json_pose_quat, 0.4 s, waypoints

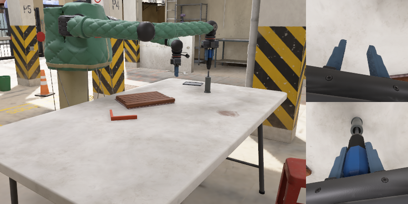R 900 209 239, 0 0 -100, 76 65 0, 31. L 662 209 110, 0 0 -100, 48 -87 0, 40. Base. Camera 1387 -1719 470, -41 87 -27, 90 43 0
{"right": {"position": [0.900, 0.209, 0.239], "rotation": [0.000, -0.417, -0.909, 0.001], "gripper": 0.031}, "left": {"position": [0.662, 0.209, 0.110], "rotation": [0.002, 0.968, 0.250, 0.000], "gripper": 0.040}, "base": [0.000, 0.000, 0.000]}

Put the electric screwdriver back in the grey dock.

{"right": {"position": [0.899, 0.209, 0.228], "rotation": [0.001, -0.417, -0.909, 0.001], "gripper": 0.000}}
